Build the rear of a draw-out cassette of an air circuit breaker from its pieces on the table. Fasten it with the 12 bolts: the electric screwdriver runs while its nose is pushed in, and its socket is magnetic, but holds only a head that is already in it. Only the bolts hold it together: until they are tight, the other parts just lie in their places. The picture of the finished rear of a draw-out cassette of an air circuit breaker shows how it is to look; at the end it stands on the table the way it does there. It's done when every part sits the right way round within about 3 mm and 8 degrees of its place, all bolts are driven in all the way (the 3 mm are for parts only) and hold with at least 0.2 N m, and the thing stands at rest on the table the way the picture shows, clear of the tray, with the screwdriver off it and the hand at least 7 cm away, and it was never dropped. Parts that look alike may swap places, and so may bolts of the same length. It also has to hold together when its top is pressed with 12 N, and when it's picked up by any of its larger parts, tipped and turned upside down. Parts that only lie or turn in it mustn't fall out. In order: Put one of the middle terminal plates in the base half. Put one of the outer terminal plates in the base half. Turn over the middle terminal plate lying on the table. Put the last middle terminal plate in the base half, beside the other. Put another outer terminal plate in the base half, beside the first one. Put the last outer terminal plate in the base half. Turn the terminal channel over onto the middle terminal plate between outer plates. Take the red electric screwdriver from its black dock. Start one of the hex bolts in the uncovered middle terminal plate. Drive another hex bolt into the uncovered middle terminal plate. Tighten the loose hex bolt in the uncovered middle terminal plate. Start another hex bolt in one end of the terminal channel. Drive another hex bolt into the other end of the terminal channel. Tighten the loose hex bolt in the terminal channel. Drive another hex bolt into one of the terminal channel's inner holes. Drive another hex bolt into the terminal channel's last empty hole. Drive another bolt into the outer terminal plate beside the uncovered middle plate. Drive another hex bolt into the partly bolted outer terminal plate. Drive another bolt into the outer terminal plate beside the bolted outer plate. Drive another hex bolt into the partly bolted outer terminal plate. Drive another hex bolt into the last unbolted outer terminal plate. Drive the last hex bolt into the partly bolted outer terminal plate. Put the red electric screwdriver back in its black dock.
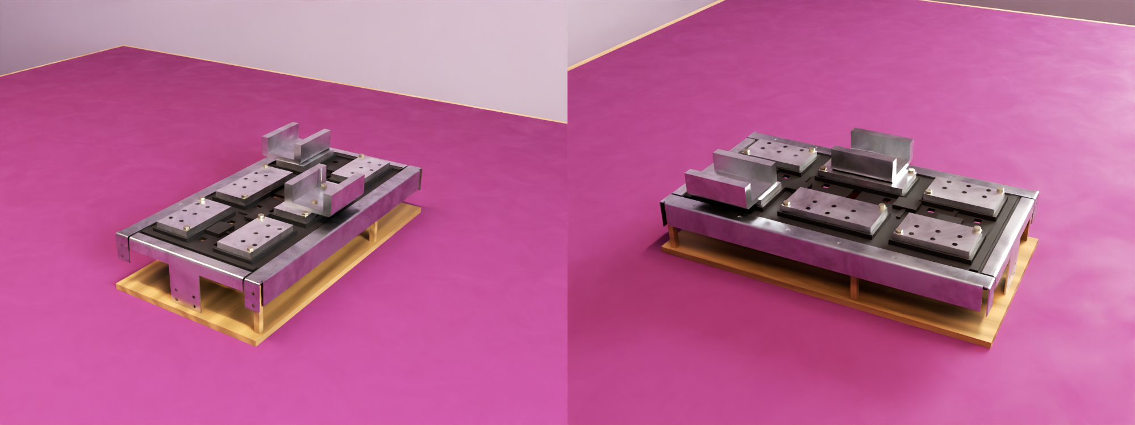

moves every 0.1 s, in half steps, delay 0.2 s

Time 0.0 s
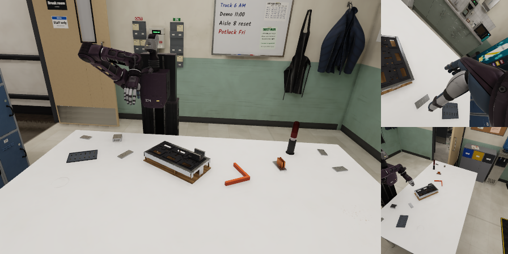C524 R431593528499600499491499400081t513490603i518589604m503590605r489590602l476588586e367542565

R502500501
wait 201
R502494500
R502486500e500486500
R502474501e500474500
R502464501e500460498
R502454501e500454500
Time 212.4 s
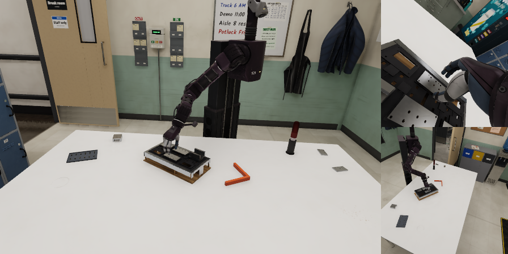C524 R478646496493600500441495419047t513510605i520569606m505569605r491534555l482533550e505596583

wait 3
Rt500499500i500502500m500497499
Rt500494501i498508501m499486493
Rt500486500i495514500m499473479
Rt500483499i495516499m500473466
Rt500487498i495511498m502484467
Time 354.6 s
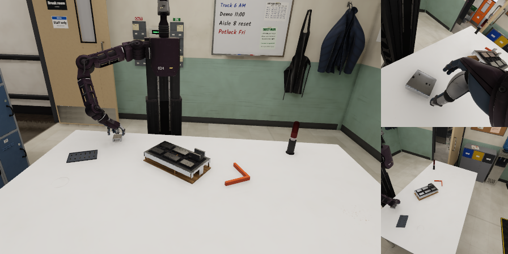C524 R391657560498597524600500509070t513498605i520581605m505581605r492534556l482533550e355560577

R501504512525494502500
R502514510517496502500
R501522512511498502500
R500526510
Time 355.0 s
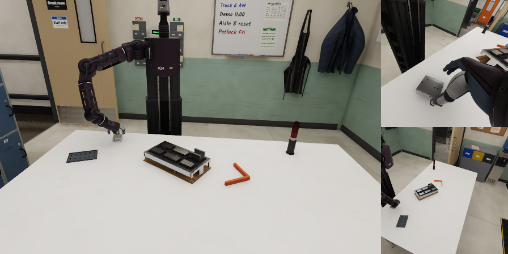C524 R391657564494589544599500514070t513498605i520581605m505581605r492534556l482533550e359564571

R500522508
R501512504
hold
hold
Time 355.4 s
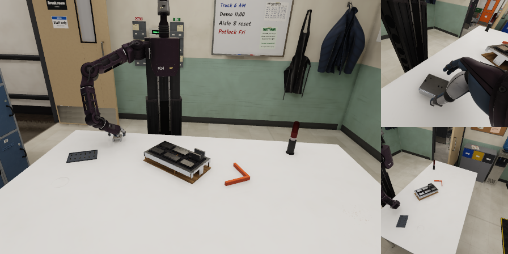C524 R390662566493587549599499515070t513498605i520581605m505581605r492534556l482533550e362569570

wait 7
R502500501
R501502504
R501508504
R499514506
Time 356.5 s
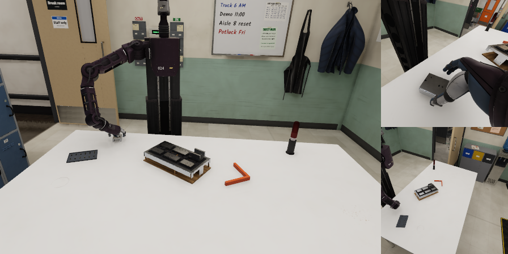C524 R390663566493587548599500515070t513498605i520581605m505581605r492534556l482533550e363569570

R498518511
R497518515
R499516515498500500500
R501514512
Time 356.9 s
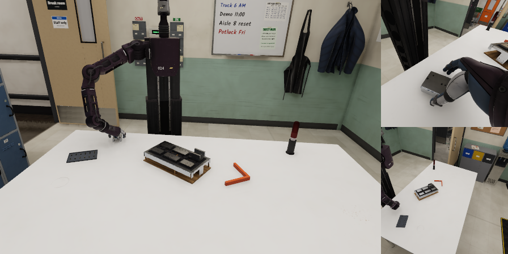C524 R390666567493587548599500515070t513498605i520581605m505581605r492534556l482533550e363571570

R501508506
R500504502
hold
hold
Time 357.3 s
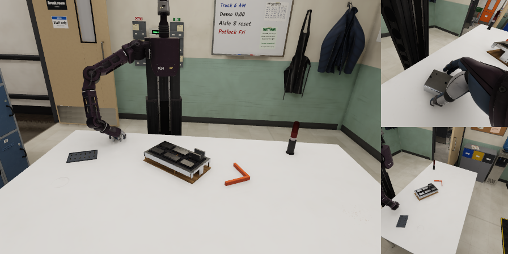C524 R390668569493588548599500515070t513498605i520581605m505581605r492534556l482533550e364573570

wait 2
Rt500506500i500492500m500492500
Rt500511500i500487500m500488500
Rt500511500i500487500m500488500
Rt500510499i500494500
Rt500498500i500499500m501500500
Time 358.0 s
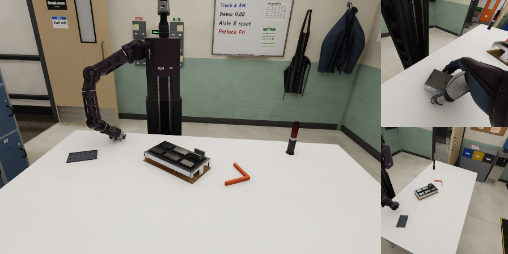C524 R390669569493588548599500515057t513503605i520573605m505574605r492534556l482533550e364573570

Rt500512499i500494500m500495499r500500499l500500499
Rt501525497i499487499m500489498r500500497l501500498
Rt503534492i499483497m499484496
Rl501500498
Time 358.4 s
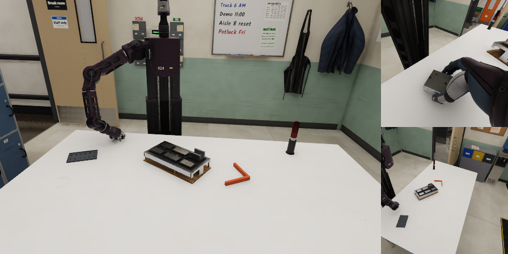C524 R390669569493588548599500515050t513507605i520569605m505569605r492534555l482533550e364573570

Rt503534492i499481497m500483496r500500498l501500498
Rr500500498
Rr500500498l500500498
Rt503532492i498483497m499484496r500500498l500500498
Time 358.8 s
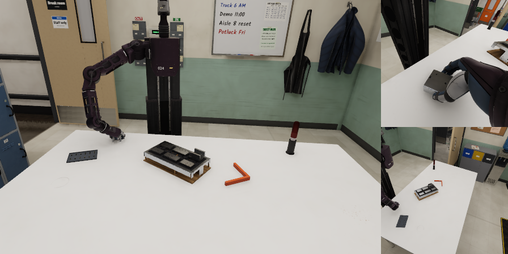C524 R389669569493588548599500515047t513509605i520568605m505568605r492534552l483533547e364573570

Rt503531493i498484497m499485496r500500498l500500498
Rt503529493i498485497m499486496r500500498
Rt502527495m499487497r500501498l500501499
Rl500501499
Ri499486498m500487497
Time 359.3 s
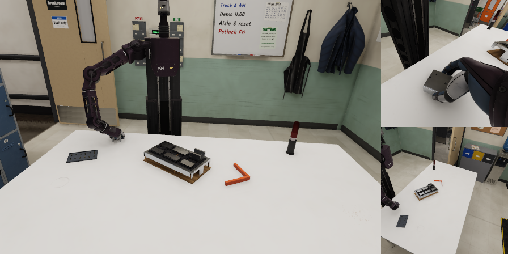C524 R389669569493588548599500515047t513508605i520568605m505568605r492534549l483533545e364573570

Rt502527495r499501499l500501499
hold
hold
Rt502528494i499485498r500501499
hold
hold
Rt502529494
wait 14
Rt503528494
hold
R502498501
R502494501
R502488501
